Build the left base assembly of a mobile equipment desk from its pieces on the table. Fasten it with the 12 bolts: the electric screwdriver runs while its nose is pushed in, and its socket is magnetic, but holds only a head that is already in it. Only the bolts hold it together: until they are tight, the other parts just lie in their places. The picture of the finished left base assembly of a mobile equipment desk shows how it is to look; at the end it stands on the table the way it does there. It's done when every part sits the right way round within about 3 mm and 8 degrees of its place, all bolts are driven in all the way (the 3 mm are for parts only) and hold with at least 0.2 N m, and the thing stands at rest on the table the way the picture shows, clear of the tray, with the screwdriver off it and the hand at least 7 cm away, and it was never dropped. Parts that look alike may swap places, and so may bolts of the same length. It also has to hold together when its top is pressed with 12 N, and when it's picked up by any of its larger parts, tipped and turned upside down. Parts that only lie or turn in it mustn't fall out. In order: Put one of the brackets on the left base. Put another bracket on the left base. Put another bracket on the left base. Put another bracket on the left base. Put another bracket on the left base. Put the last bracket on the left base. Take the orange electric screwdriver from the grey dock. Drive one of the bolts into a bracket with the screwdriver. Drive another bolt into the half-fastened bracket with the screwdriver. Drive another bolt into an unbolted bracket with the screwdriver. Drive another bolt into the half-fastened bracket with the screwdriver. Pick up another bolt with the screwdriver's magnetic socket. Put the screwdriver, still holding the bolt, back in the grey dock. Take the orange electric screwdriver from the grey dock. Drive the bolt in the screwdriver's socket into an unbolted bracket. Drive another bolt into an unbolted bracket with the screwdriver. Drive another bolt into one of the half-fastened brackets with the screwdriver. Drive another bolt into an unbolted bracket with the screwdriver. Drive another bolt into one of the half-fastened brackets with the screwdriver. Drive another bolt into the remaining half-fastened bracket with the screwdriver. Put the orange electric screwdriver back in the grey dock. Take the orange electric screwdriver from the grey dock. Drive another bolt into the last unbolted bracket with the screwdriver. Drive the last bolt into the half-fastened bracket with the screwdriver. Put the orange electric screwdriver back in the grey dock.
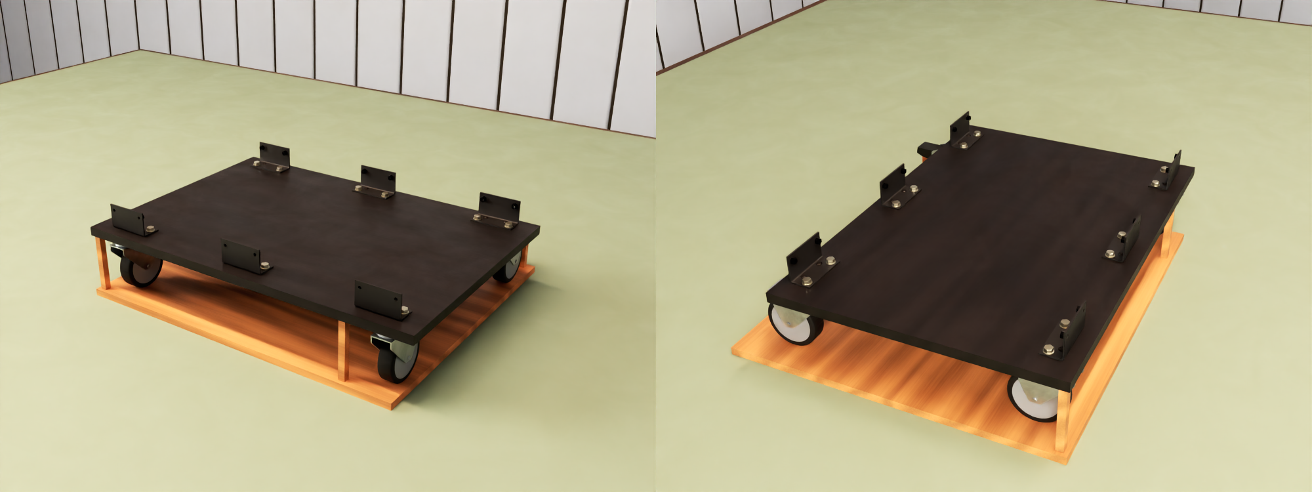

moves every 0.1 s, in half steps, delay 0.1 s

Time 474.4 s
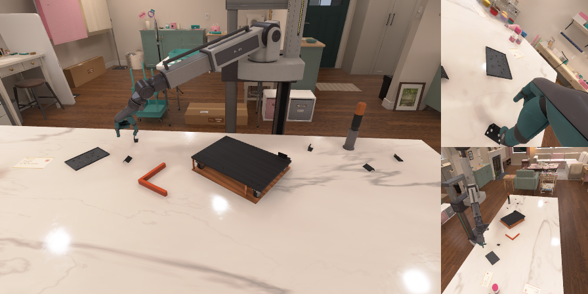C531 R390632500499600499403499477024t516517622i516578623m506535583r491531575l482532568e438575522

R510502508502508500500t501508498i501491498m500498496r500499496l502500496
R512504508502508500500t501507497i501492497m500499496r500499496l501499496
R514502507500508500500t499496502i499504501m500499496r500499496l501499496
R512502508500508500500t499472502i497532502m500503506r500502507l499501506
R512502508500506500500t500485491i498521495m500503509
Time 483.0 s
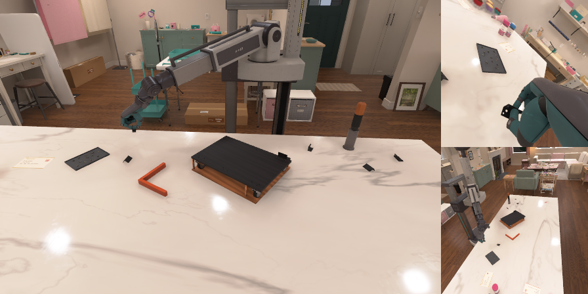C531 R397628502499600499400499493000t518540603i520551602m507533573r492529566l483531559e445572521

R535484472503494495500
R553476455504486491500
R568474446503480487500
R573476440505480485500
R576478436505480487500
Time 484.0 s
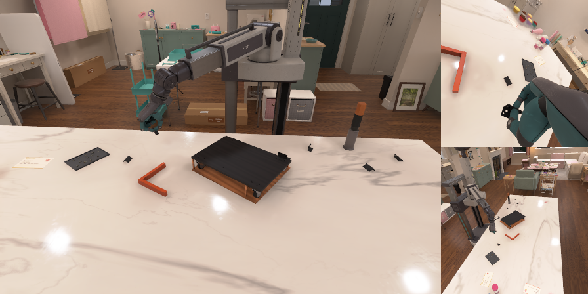C531 R432618475515598510407517468000t518540603i520551602m507533573r492529566l483531559e465559501

R581484430506484488500
R582486436506486488500
R582490438506484490500
R581492434508484490500
R577496433509482488500
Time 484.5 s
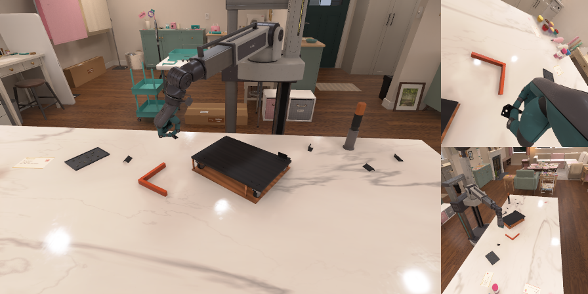C531 R454614457521596518415527456000t518540603i520551602m507533573r492529566l483531559e479555485

R571500435509482488500
R563504443508482490500
R553506455508482490500
R540508468506486492500
R528508477503494495500
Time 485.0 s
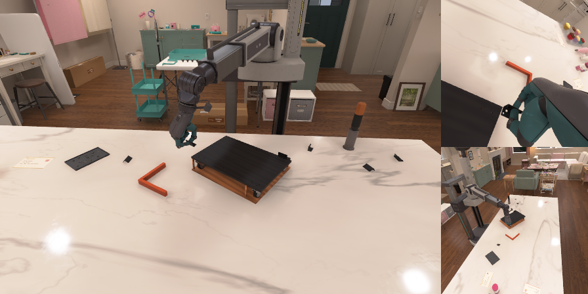C531 R472615443526592530426539445000t518540603i520551602m507533573r492529566l483531559e489554468

R517506486502498498500
R508502492
hold
R502500498
hold
hold
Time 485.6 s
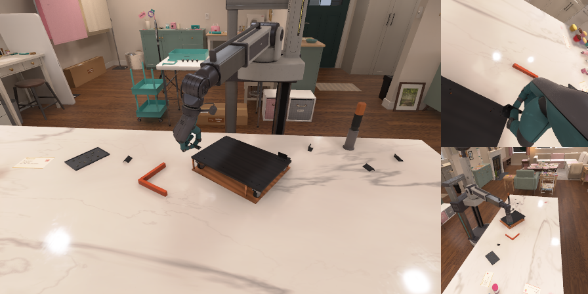C531 R476616440527591532428541444000t518540603i520551602m507533573r492529566l483531559e491555464

Rt500504498
hold
hold
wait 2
Rt501503499
R502506498t500502499i500498499m500500501
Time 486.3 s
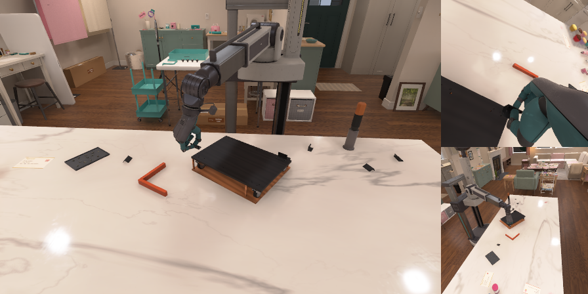C531 R475616440527591532428541444000t517540603i520551602m507533573r492529566l483531559e491555464

R505514497500498498500m500500502r499500501l501500502
R511524493500496498500i500499499m500500504r499500502l500500504
R514530491498494498500t500501499m500501504r499500503
R513530493498496498500i500499500m500501504r500500503l500501504
R510528498m500501504l501501504
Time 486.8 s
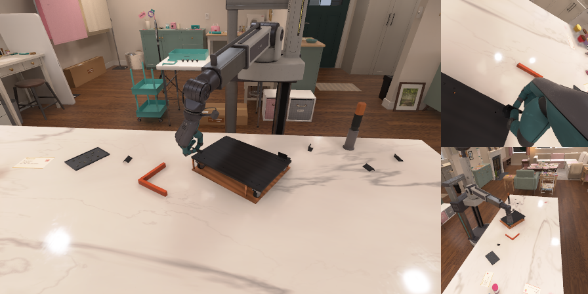C531 R478621438527591532430541442000t517539603i520552602m507533577r492529569l482531562e493560463

R506520499r500501502
R502512500m500501503
R500506500r500500501l500500502
R500504500t500501500
R500504500l500500502
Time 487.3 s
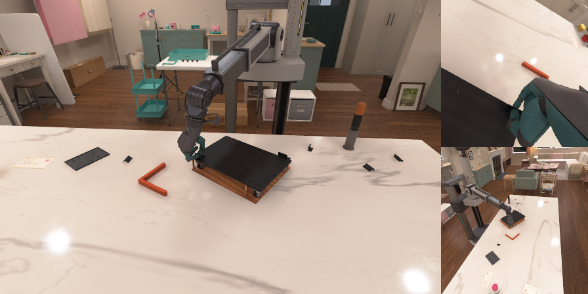C531 R479625438527591531430541442000t517539603i520552603m507534581r492530573l483531565e494563463

R500504500m500500501
R502504500t501502499
hold
R502502502
R499502504t500501499
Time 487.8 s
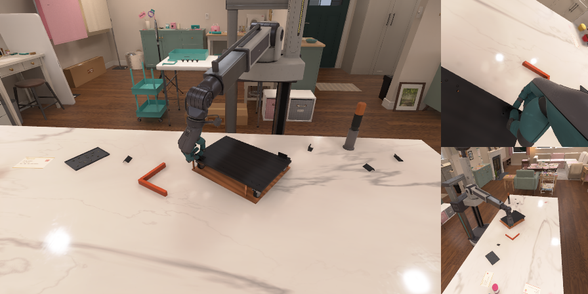C531 R479626438527591531430541442000t517539604i520552603m507534582r492530574l482531566e494564463

R499502504498500502500
R500500502495500503500r499500500
R502498502490500509500
R504500499485500514500
R506500499481500515500
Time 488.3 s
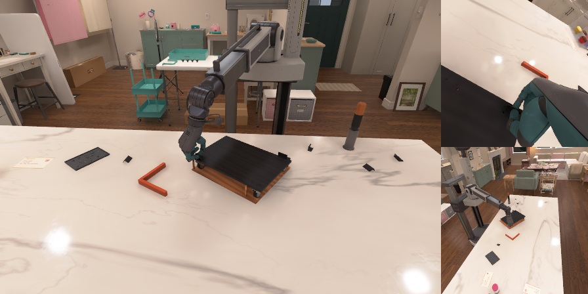C531 R479626439524593528429536440000t517539604i520552603m507534582r491530574l482531566e496564467

R504498501479500517500
R503498503481500517500
R500500502481500515500
R500500500484500512500
R500500500490500509500
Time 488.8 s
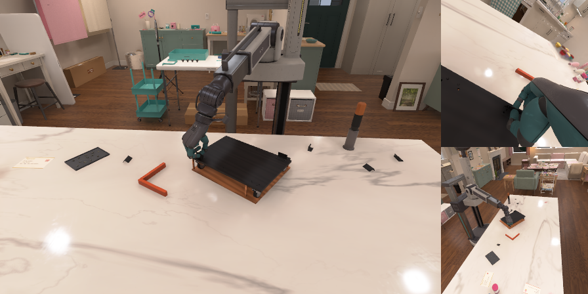C531 R480626439510599510425514435000t517539604i520552603m507534582r491530574l482531566e503566476

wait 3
Rt501501500
hold
Rt500501500i500499499
Rt500501500i500499500
Rt500499500i500501500
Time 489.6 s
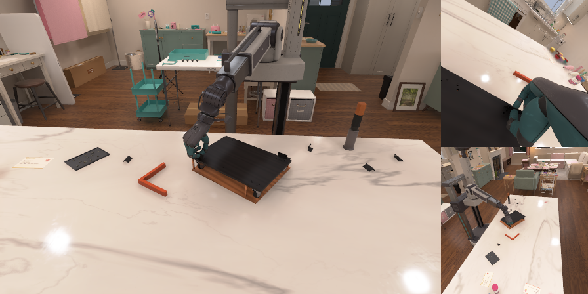C531 R480626439506600506425509435000t517539604i520552603m507534582r491530574l482531566e505567479

hold
Rt500498500i500501500
Ri500502501
Rt500496499i499504501
Rt500493501i498510502m500501502r500501502l500501502
Rt500494501m500501503r500501503
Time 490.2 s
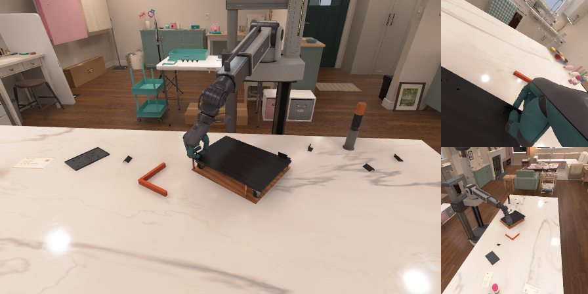C531 R480626439506600506425509435000t517534604i519557604m507534582r491530574l482531567e505567479

Rt500498500i499505501m499501504l500501502
Rt501501499m499501503l500501503
Rt500502500r500500501
R500498500t500502500m500501501
R500494500
R500486500
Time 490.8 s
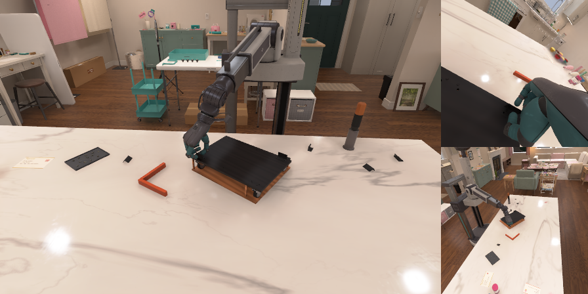C531 R480626439506600506425509435002t517533604i518563605m506536587r491531578l482532570e505567479

R497476503
R493472506
R488476509
R486482509
R489488507
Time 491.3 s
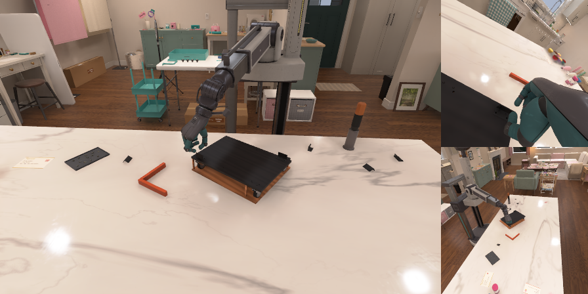C531 R478619441506600506425509435001t517533604i518563605m506536587r491531578l482532570e504562480

R495494503
hold
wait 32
R500500500
R511494504
R524488507500504502500
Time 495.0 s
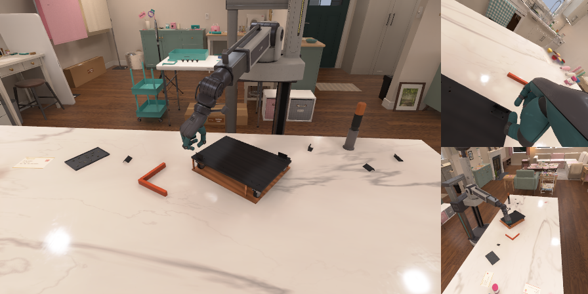C531 R477618442506600506425509435001t517533604i518563605m506536587r491531578l482532570e503561481

R544482513498518502500
R561478517498532502500
R575476524500536502500
R584478528500536502500
R591482529500536502500
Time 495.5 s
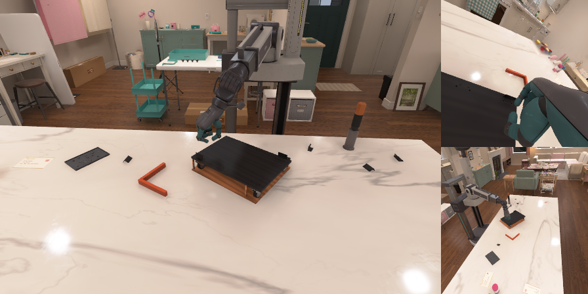C531 R493613447506600503412507454001t517533604i518563605m506536587r491531578l482532570e518557484

R595486528500536500500t500499500i500501500
R602490532500534500500
R606492535500532502500
R605496536502530502500
R602500534502528500500
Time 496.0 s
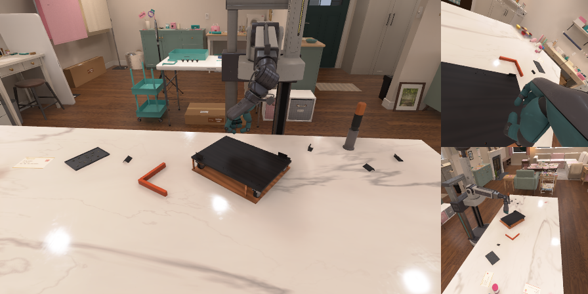C531 R520609456504600500401504484003t517532604i518563605m506536587r491531578l482532570e544554488

R602504534502528500500
R602506534502530500500
R600506535502528500500
R602506534502528500500
R602510534504530499500
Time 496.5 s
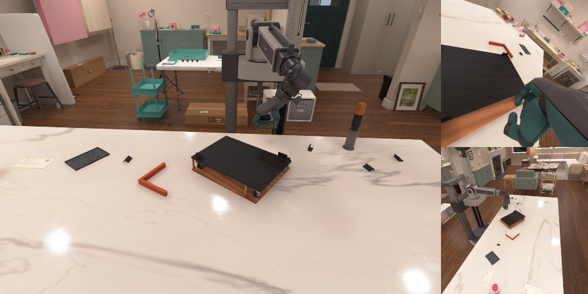C531 R547610466503600498401503510003t517532604i518563605m506536587r491531578l482532570e568555491

R600516533504530499500
R599524529502530500500
R598532527502532500500
R598532525504534499500
R596532523503534497500
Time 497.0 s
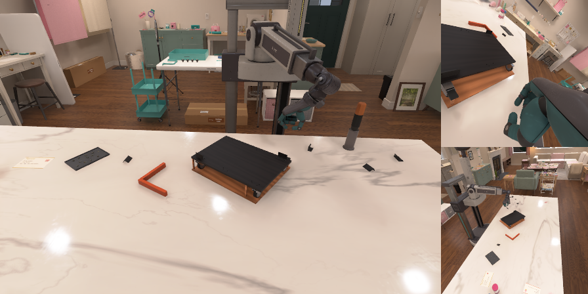C531 R577617476500600498409501542003t517532604i518563605m506536587r491531578l482532570e595561490

R592538524503536497500
R586542526504536499500
R570546521504532499500
R555546516504528499500
R540540511502520498500
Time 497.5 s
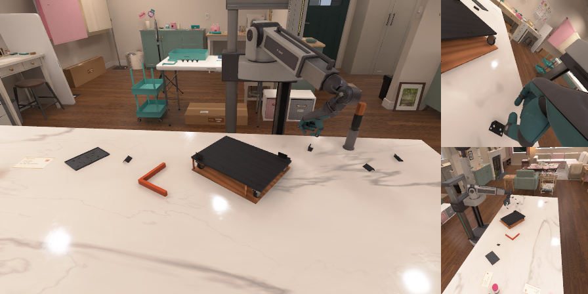C531 R597627482499600499425500566003t517532604i518563605m506536587r491531578l482532570e609569488

R525534509
R513524503502502498500
R504512501
R500506500
hold
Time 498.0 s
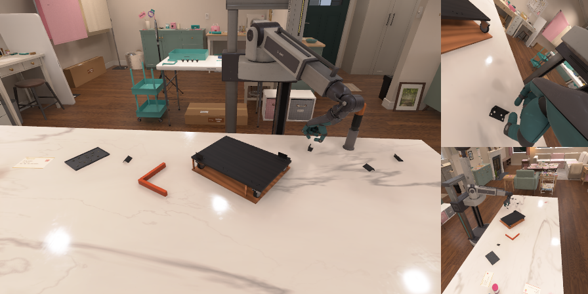C531 R602634484500600500429500570003t517532604i518563605m506536587r491531578l482532570e613575487

hold
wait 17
R495506497
R492514494
R488522491
R485528489
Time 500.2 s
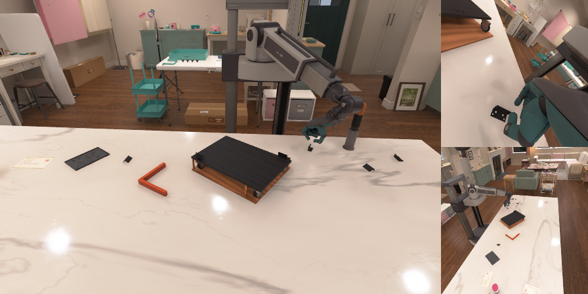C531 R602635483500600500429500570003t517532604i518563605m506536587r491531578l482532570e613577487

R488528492
R493526495
R498518498
R498510498
R498504498
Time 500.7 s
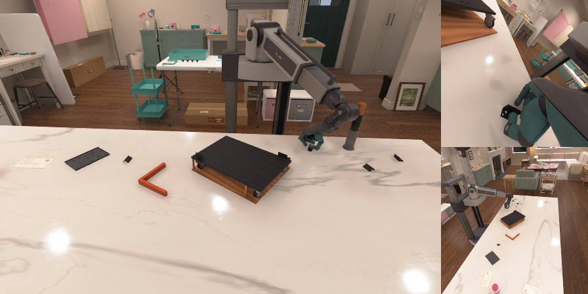C531 R600642482500600500429500570003t517532604i518563605m506536587r491531578l482532570e611583485

hold
Rt500501500i500499500
Rt500505500i500495499
Ri501495499
Ri501495499
Rt500502500i501495499
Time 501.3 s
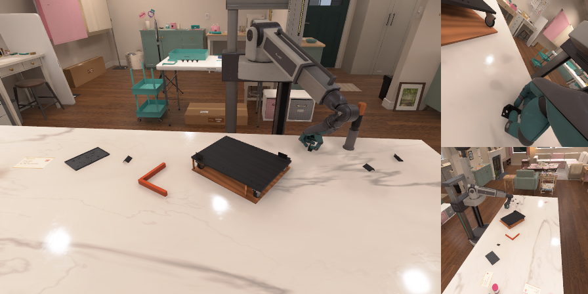C531 R600643482500600500429500570000t517536604i519559604m506536587r491531578l482532570e611583485

Ri500495499
Rt500502500i500495499
Rt500503500
Rt500503500
Rt500500499i500498499
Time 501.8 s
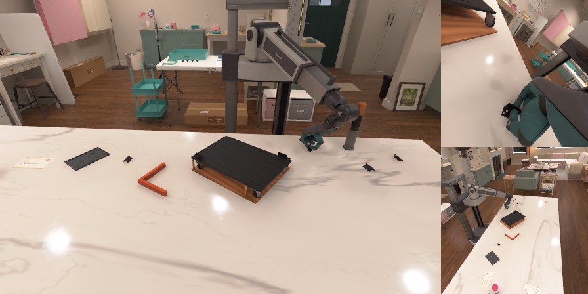C531 R600643482500600500429500570000t517539604i520553603m506536587r491531578l482532570e611583485

Rt501502498i501496497m500499497r500500497l501499498
Rt501502497m500498496r500499496l501499496
Rt501504498i501496497m500498496r500499496
Rm500498496r500499496l501499496
Rm500498496r500499496l501499496
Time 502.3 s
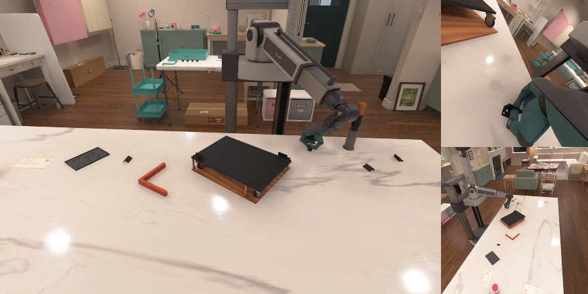C531 R600643482500600500429500570000t518539603i520551602m506534583r491530574l483531566e611583485

Rm500499496r500499496
R498496498m500499496r500499496l501500496
R498490498m501499496r500499496
R498476500m501499496r500499496
R498462500m500500497l500500498
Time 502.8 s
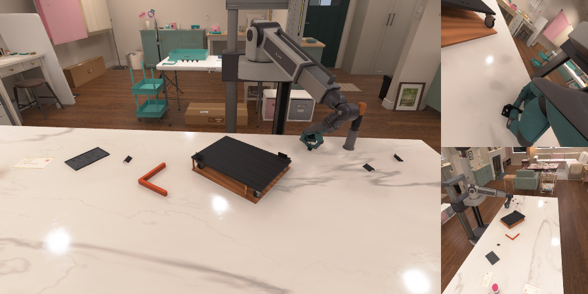C531 R600641482500600500429500570000t518540604i520551602m507532577r491529569l483531561e611582485

R498452502m500500497r500500497
R500450502
R500462500r500501498
R500480498500500500500t500504498r500501498
R499492496
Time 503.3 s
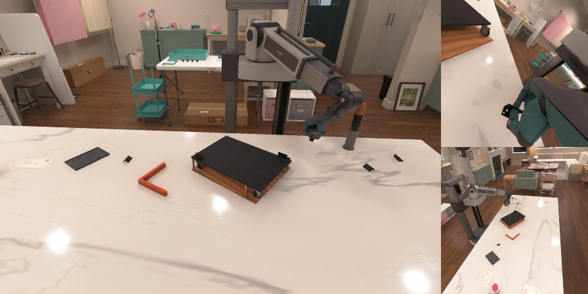C531 R600630482500600500429500570000t518540604i520552602m507532573r492529566l483531559e611572486

hold
hold
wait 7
Rt501504498
hold
hold
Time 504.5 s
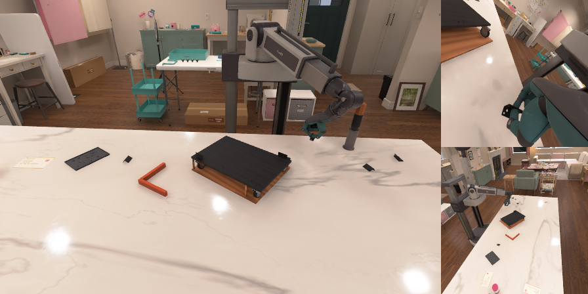C531 R600629482500600500429500570000t518540603i520552602m507532573r492529566l483531558e611572486

Ri500497499
hold
R496498499
R488496492
R480494486500498498500
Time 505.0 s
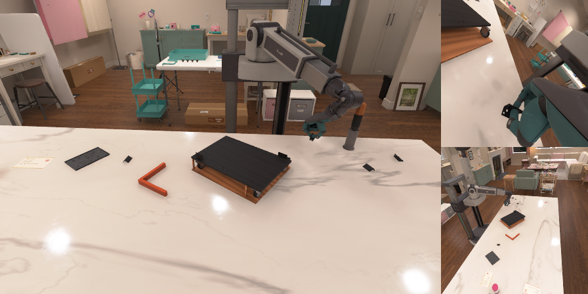C531 R600629482500600500429500570000t518540604i520552603m507532573r492529566l483531558e611572486

R466488477497484497500
R452482470494470493500
R436478463496466491500
R424478456495464489500
R419480451495464489500
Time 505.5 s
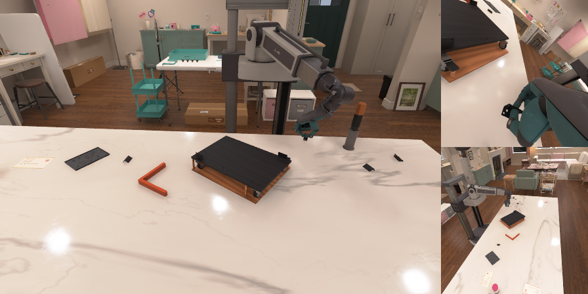C531 R585624473508600498414508551000t518540604i520552603m507532573r492529566l483531558e598566485

R414482448496464491500
R412482446496464491500
R412482446496466491500
R409482445498468492500
R409482443498468492500
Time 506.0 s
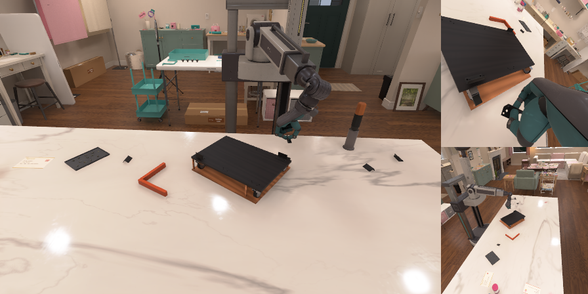C531 R565620460517599500404517524000t518540604i520551603m507532573r492529566l483531558e581561482

R407486441498468492500
R403490444500470492500
R404490446500470492500
R404490448500468492500
R408490447500468492500
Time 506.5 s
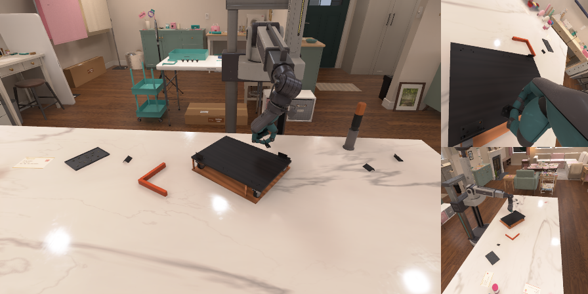C531 R540616446525597507403525496000t518540604i520551603m507532573r492529566l483531558e557557472

R408490445502468491500
R409494443502466491500
R413496442502464491500
R416498445504464491500
R421500448506464490500
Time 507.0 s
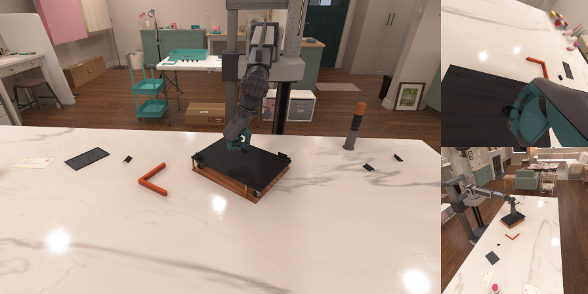C531 R516614431529594519412534467000t518540604i520551603m507532573r492529566l483531558e532554460

R433504456506464492500
R445506465505466495500
R462506476503476495500
R474506483502486498500
R483506489
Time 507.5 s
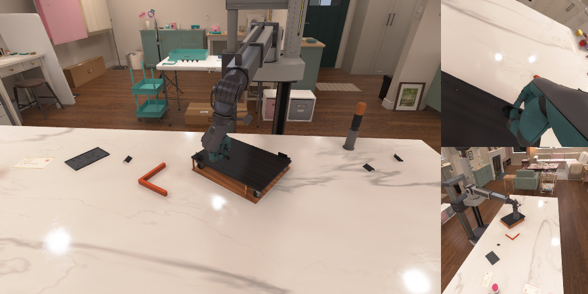C531 R501615422527591532427541446000t518540604i520551603m507532573r492529566l483531558e513555448

R492504494
hold
hold
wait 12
R500504498t500503498l501500501
R503510495500498498500t500502499i500498499m500501501r500500501l501500502
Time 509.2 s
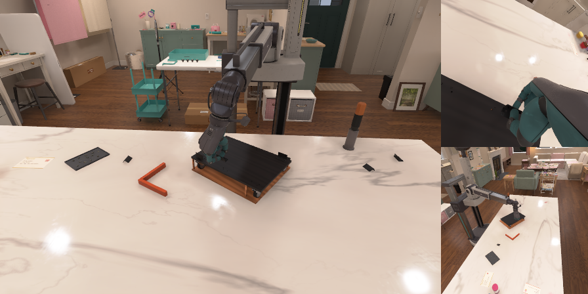C531 R499616421527591532427541445000t518540604i520551603m507532573r492529566l483531558e512556447

R506518492i500499499m500501503r500500502l501500504
R512530491502496498500m500501504r500500503
R512534491502494498500t500501499m500501504r500501503l500501504
R509530494m499501504l500501504
R503520497m499501503r500501502
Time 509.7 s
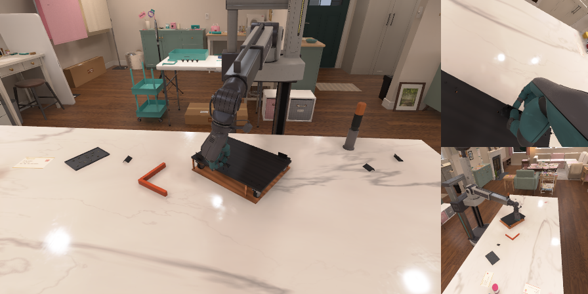C531 R502622419527590534430542443000t517540604i520552603m507533577r492529570l483531562e513561445

R500512500m500501503l500500503
R500506500r500500501
R500504500m500500502l500500502
R500504498t501501499r500500501
R500504500
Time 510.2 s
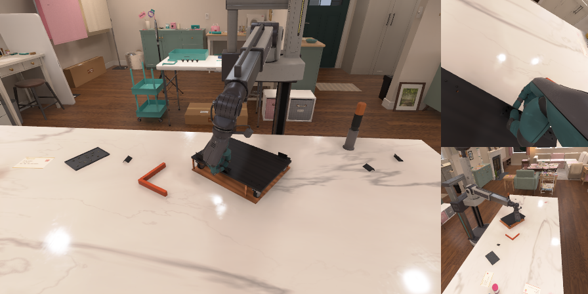C531 R502626419527590534430542443000t517539604i520552602m507534581r492530573l483531565e513564444

R500504500m500500501
R502504500l500501501
R502502500t500501500
R498500502i500499500
R495500505498500502500
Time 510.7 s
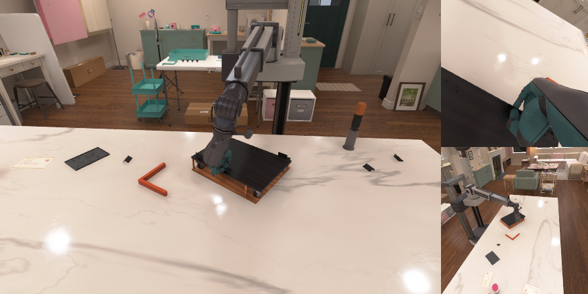C531 R503626419527590533430542443000t518539603i520552602m507534582r492530574l482532566e513564444

R497500505495500503500
R502500502491500506500
R506500499488500511500
R506500499483500516500
R504500501479500517500
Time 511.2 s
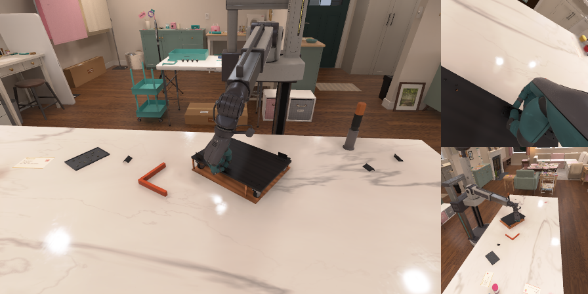C531 R502626420522593528428535440000t517539604i520552603m507534582r492530574l482532567e516565448

R504500501479500517500
R500502502481500515500
R500502502485500514500
R500502502488500511500
R500502500493500506500
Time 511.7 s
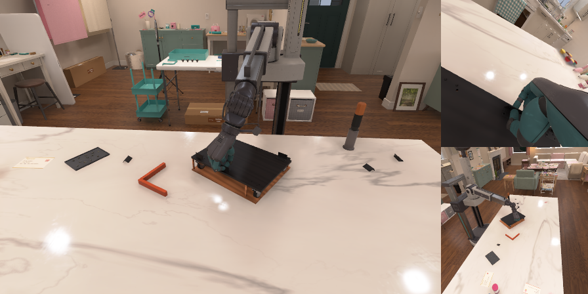C531 R503626420508599511424514436000t517539604i520552603m507534582r492530574l482532567e523567458

hold
hold
R500500500
hold
hold
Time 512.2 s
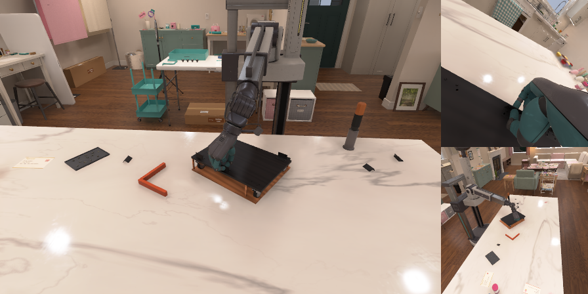C531 R503626420506600508424510436000t517539604i520552603m507534582r492530574l482532567e524568460

Ri500499500
Rt500499500i500501500
hold
Rt500499500i500501500
Rt500498500i500501500
Rt500497501i499503501
Rt500494500i499507502m500500501r500500501l500500501
Rt500493501i498509502m500501503r500500503l500500502
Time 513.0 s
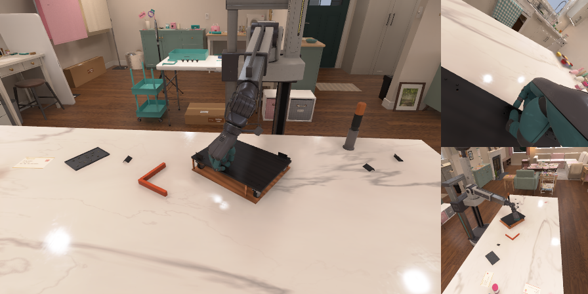C531 R503626420506599508424510436000t517537604i520554603m507534582r492530574l482532567e524568460

Rt500496501i499507501m500502504r499501503l500500503
Rt500499500r499501503
Rt500502500l500501502
Rt500502499
R502496500
R502490500
